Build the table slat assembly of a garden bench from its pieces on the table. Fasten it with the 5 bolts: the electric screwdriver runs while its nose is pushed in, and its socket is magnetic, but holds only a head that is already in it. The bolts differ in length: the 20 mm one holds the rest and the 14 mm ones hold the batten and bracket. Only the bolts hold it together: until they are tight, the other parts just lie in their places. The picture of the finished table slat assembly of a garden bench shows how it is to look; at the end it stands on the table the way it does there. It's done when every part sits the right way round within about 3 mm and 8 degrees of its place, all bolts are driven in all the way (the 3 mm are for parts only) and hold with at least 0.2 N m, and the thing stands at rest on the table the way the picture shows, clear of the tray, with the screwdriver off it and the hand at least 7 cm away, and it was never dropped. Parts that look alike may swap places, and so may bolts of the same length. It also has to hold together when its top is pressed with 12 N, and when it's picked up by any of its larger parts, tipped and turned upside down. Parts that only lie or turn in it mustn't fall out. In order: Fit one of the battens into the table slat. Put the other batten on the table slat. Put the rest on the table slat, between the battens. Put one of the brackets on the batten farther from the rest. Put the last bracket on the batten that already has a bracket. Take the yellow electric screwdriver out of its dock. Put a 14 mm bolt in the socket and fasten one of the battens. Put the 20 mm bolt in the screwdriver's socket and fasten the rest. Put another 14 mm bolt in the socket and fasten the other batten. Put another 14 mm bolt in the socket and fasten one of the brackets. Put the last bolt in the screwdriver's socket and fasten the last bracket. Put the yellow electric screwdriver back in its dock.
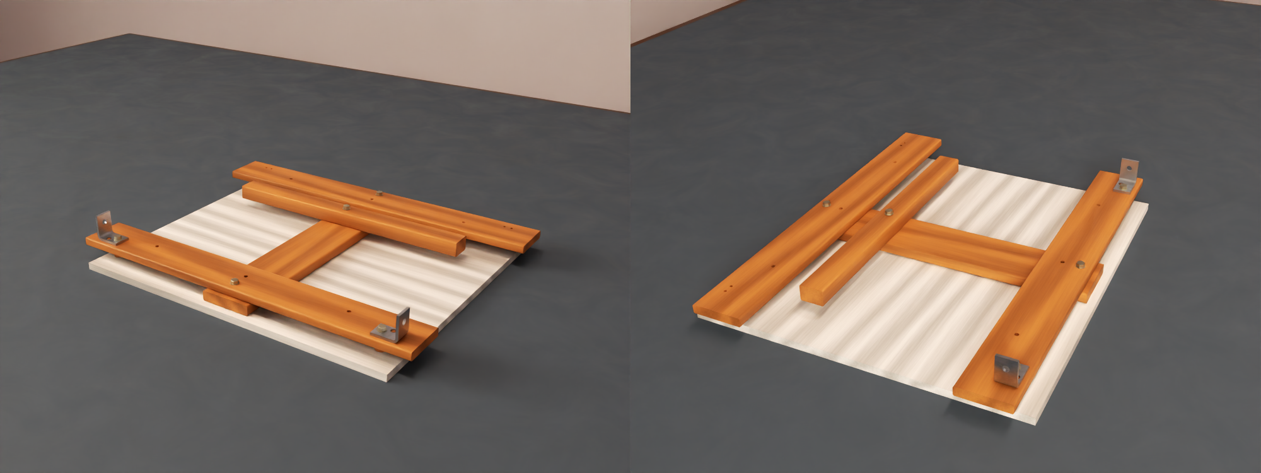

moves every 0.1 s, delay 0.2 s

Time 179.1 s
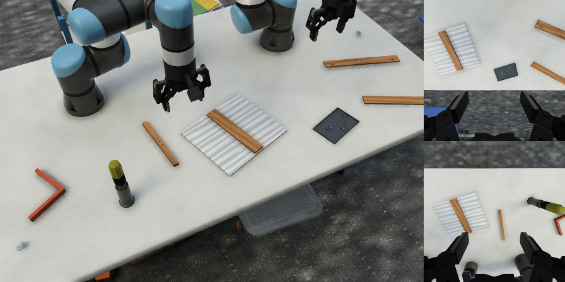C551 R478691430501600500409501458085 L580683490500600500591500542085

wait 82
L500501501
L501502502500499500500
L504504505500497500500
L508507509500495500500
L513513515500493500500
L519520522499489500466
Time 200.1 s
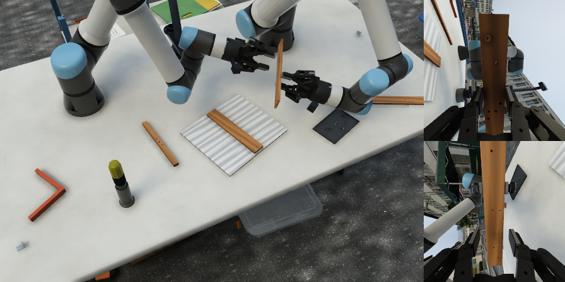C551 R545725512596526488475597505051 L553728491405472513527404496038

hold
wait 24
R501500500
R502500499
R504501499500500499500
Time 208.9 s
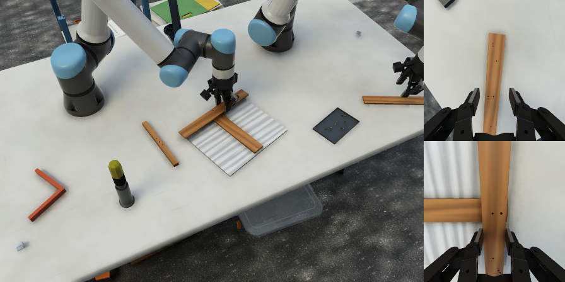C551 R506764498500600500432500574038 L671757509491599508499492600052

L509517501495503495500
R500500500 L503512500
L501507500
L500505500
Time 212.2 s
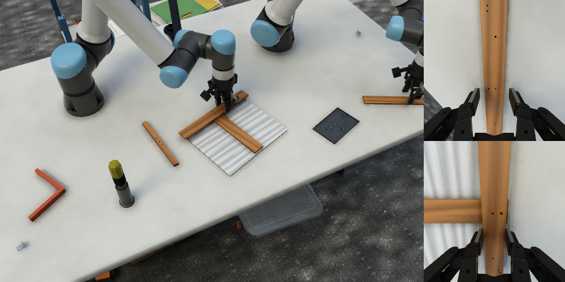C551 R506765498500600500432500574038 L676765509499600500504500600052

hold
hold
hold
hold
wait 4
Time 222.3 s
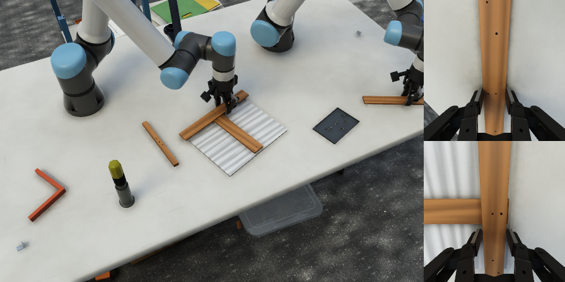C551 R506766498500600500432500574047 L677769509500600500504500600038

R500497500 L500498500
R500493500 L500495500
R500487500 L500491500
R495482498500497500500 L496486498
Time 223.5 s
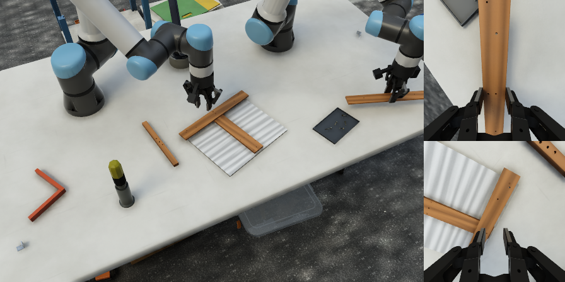C551 R485751484501600500404501528032 L650756500501600500490500599038

R462500474500472501500 L452494481500492501500
R463503475500473501500 L453495482500492501500
R463505476499474501500 L453495483500493501500
R463508475499473501500 L452496482500493500500
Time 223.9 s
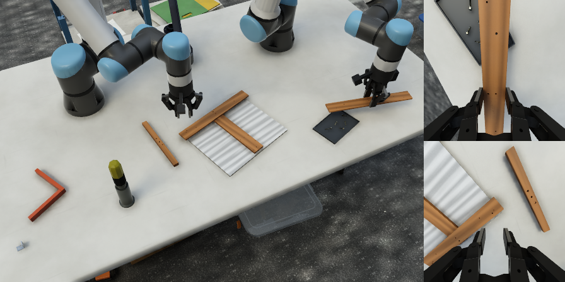C551 R470751475501600501400501492032 L632754493500600500480500598038

R466512476500475501500 L452497481500493500500
R470515479500478501500 L452499480500493501500
R478518486499484501500 L452500482500493501500
R487518491499491501500 L452500484499493501500
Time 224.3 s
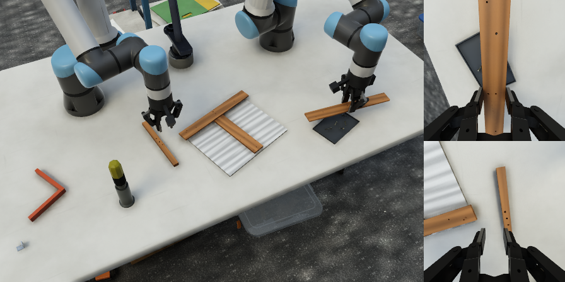C551 R453756463501600501412501452032 L608752484500600501468500595038

R495514496499496501500 L452499484499493501500
R499510499 L452500483500492501500
R500507499 L451501481500492500500
R500504499 L451501480500493500500
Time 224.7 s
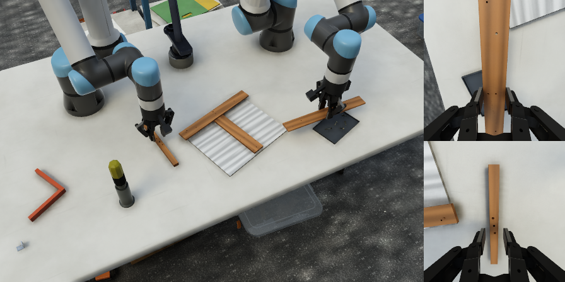C551 R450761461500600500417500444032 L589752478500600500459500591038

L452502481499493501500
L452503481499493501500
L451504481500493501500
L452504482500493501500
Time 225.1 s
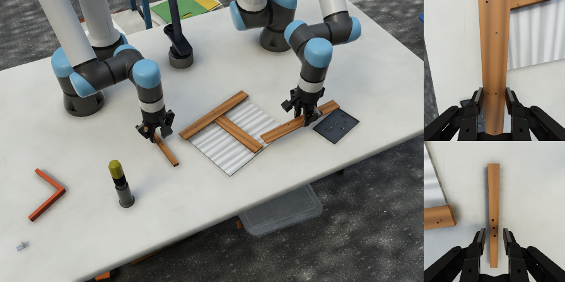C551 R450763461500600500417500444032 L565753469500600501447500585038

L452506482499492501500
L453507483499493500500
L456508484499494500500
L462509486499494501500
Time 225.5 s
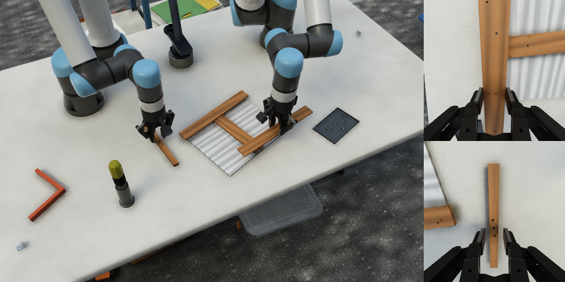C551 R450763461500600499417500444032 L544756461500600501438499578038

L473513490500496501500
L483514494500497501500
L493512497
L498509499
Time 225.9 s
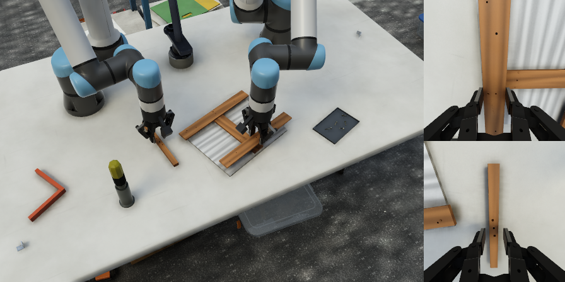C551 R450763461500600500417500444032 L531761457500600501433499574038

L500506500
L500503500
hold
L501501500
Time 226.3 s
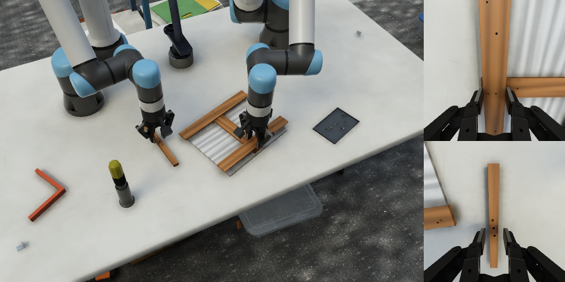C551 R450763461500600500417500444032 L531764456499600501432499574038

hold
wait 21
L500501500
L500502499500500499500
L500503499
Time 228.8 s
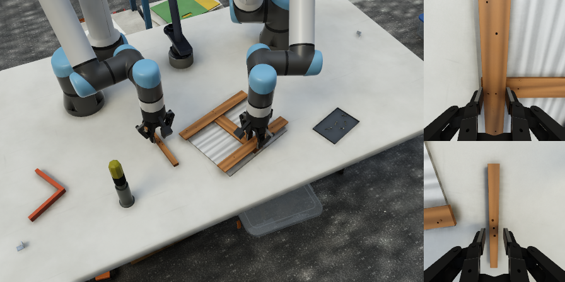C551 R450763461500600500417500444032 L531764456499600501432499574038

L500502499500500499500
L500502500
L500502500
L500502500
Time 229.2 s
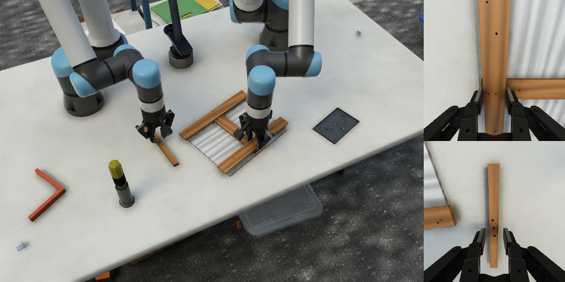C551 R450763461500600500417500444032 L531765456501600501432500574038

hold
hold
hold
hold
hold
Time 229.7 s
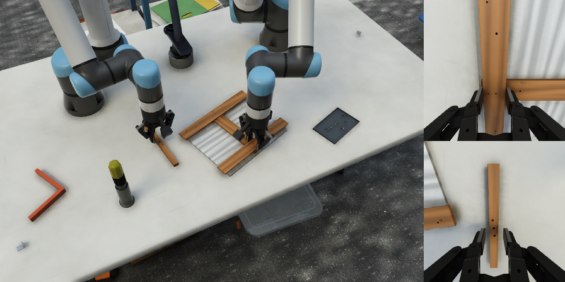C551 R450763461500600500417500444032 L531766456500600501432500574038

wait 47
R500502500
R500503500
R500506500
R501509500
R501511500
R500510501
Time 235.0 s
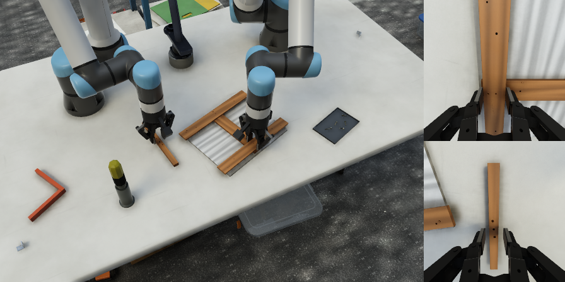C551 R450765461500600500417500444032 L531766456500600501432500574038

R500507500
R500504500
R500502500
R500501500500500499468
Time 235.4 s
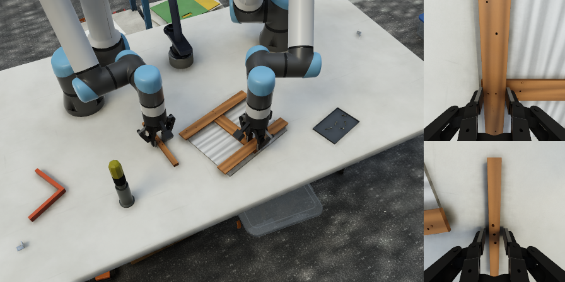C551 R450769461500600500417500444032 L531766456500600501432500574038

hold
hold
hold
hold
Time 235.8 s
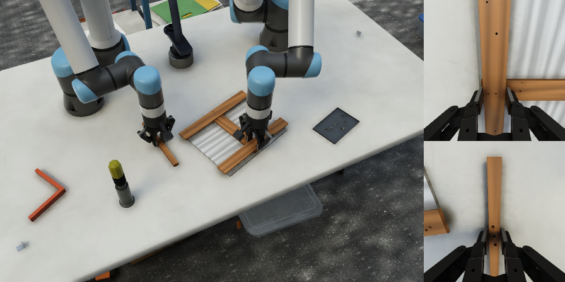C551 R450769461501600500417500444018 L531766456500600501432500574038

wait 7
L500501500500500500515
L500501500500500500506
hold
hold
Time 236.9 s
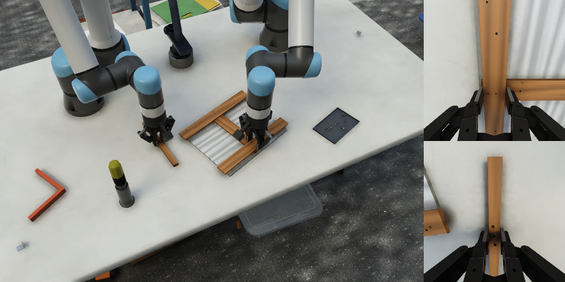C551 R450769461501600500417500444018 L531766456500600501432500574046

hold
hold
hold
hold
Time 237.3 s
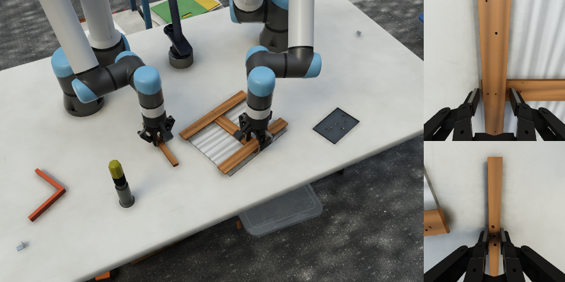C551 R450769461501600500417500444018 L531766456500600501432500574053

R500499500 L500498500
R500497500 L500496500
R500494500 L501492500
R500490501 L502486500500500501500
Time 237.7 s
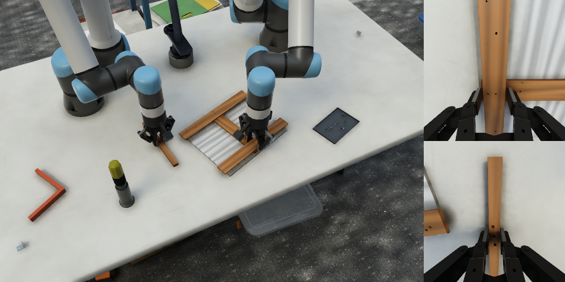C551 R450769461501600500417500444018 L531765456500600501432500574044

R507484501499499498500 L509480502500501507500
R517479500499498494500 L520477505499502516500
R528477501498498490500 L528478508498502523487
R537478502497497487500 L531480509498502527500
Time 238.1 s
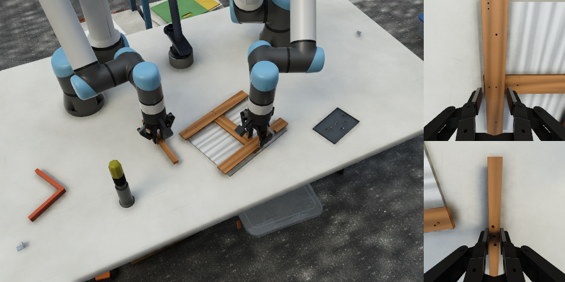C551 R453763461503600498417502444018 L534759457493600500433496574044

R541480502497497485500 L531483509498503529500
R544482501497497483500 L533485509498503530500
R545483501497496483500 L533486509498503530500
R543485502496496483500 L531487509498503530500
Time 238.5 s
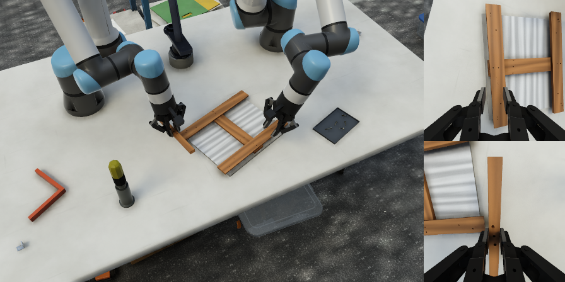C551 R469754462522597495421515440018 L547750460456590498442473577031

R544485503496497482500 L532488509498503530500
R543486502496497482500 L532488509498504530500
R543487501497496483500 L532488509498504530500
R543488501497496483500 L530488510498504530500
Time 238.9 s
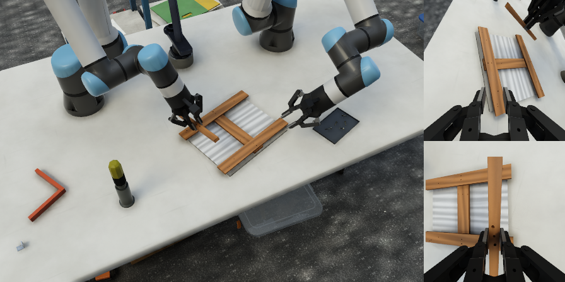C551 R488747463545589491430529435018 L561745464422563497461456581031

R545489502496496483500 L529489511498504531500
R545490502496496482500 L527489510498504531500
R545489502496496482500 L521490509499504530500
R544489502496497482500 L512491508499503527500
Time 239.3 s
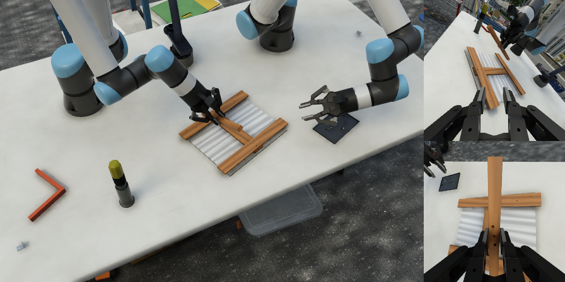C551 R504742463562577490440539430018 L572740468405531499483448584031

R544489503496497482500 L502494506499503519500
R545490503497496482500 L495497502499502510500
R545490502497496482500 L493499500
R544490502496496482500 L495501500
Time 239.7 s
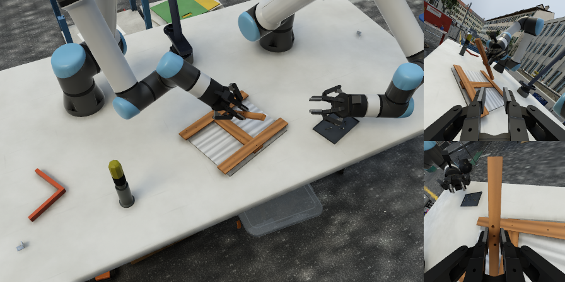C551 R526736464582557489457548424018 L577736472400495503505448585031

R544490502496496482500 L497501500
R543489501496497482500
R542489501496497482500
R542490502496496483500
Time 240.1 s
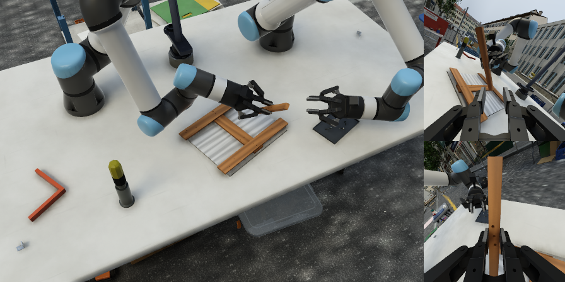C551 R543732465592538492472552420018 L575736472400493503507448585031

R535492502497497485500
R526495502498498488500
R517497501498499492500
R510498499499499495500
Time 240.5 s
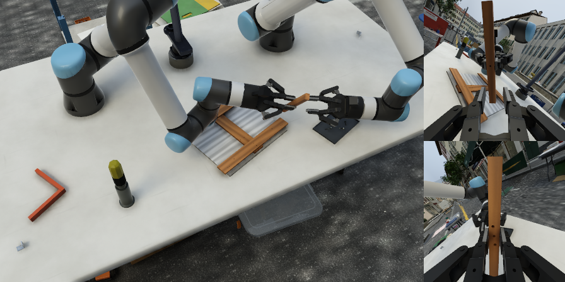C551 R560728466599516495488552416018 L575736471400493504507448585031

R505499499
hold
hold
R500500500
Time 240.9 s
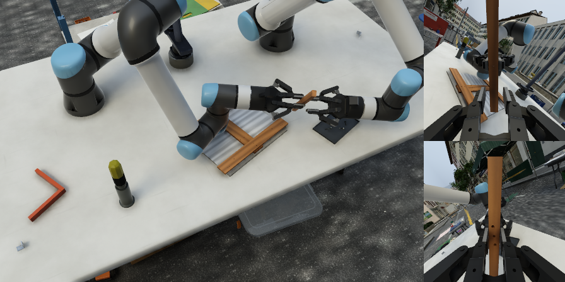C551 R565727466600507497493552415018 L575736472400493504507448585031

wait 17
L499500500
L497499500
L494499499501500501500
L492499499
L491499499
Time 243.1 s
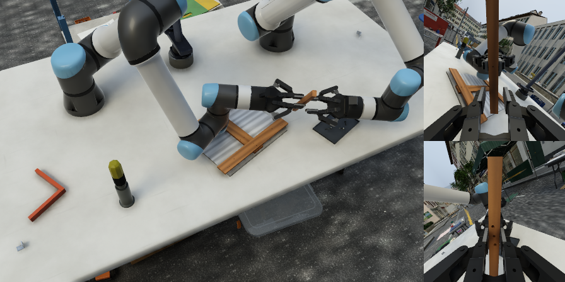C551 R565727466600507496493552415018 L574736471400492503507448585031

L491498500
L492499500
L494500500
L496500500
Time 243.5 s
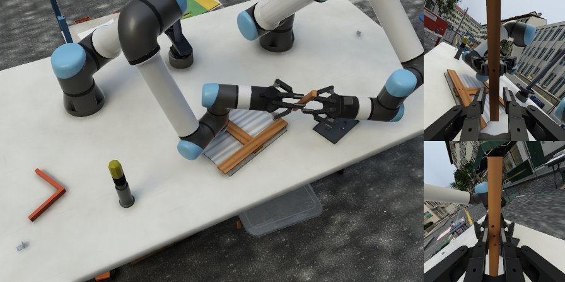C551 R565727466600507496493552415018 L570735471400492504507448585031

hold
L499500500
L499500500500500500469
hold
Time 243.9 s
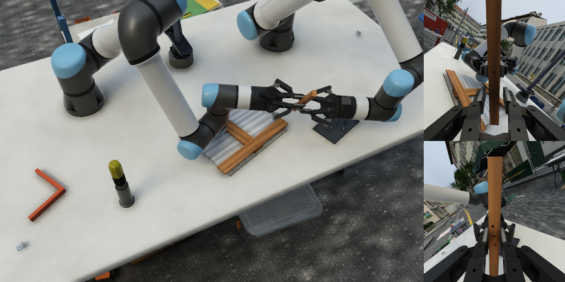C551 R565727466600507496493552415018 L569735471400492503507448585031

hold
hold
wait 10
R500500500500500500515
R500500500500500500509
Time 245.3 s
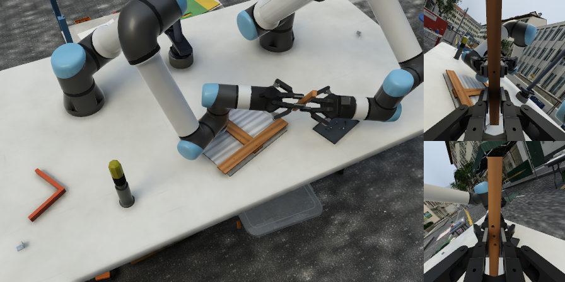C551 R565727466600507496493552415018 L569735471400492503507448585017

hold
R499500500
R497500501
R493499501
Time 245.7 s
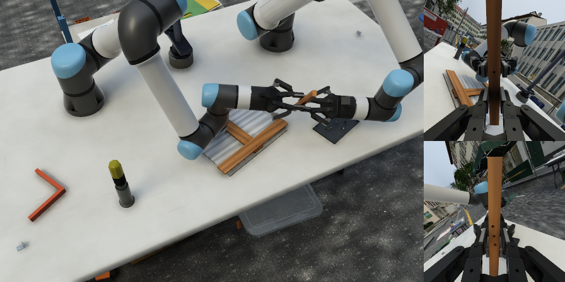C551 R565727466600507496493552415027 L569735471400492503507448585017

R488499501
R481498500501501500500
R473498499503502501500
R464496497506505503500 L498500500501500499500
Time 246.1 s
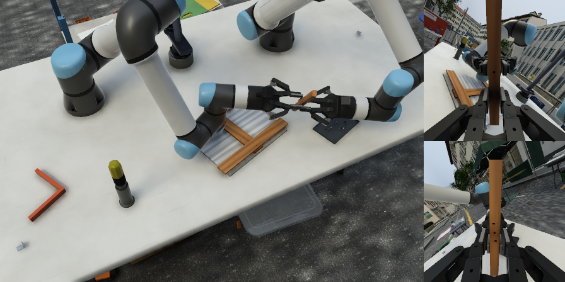C551 R561726466600507496493552415027 L569735471400492503507448585017

R456495493510508505500 L497501500501500497500
R451494490513510506500 L493503500501499491500
R450494489515512506500 L488506500501499485500
R448493488515513506500 L481508500501498478500
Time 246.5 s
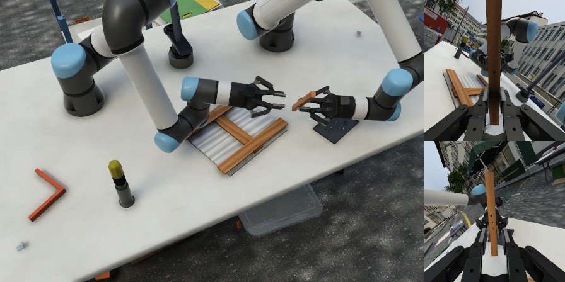C551 R544724464598513488483561422027 L568736471400495503505447584017

R449493487515514506500 L477511500502497472500
R450493487516514505500 L475511500502497468500
R450493485516515505485 L475511500502496467500
R450494485516515505500 L475511499502496467500
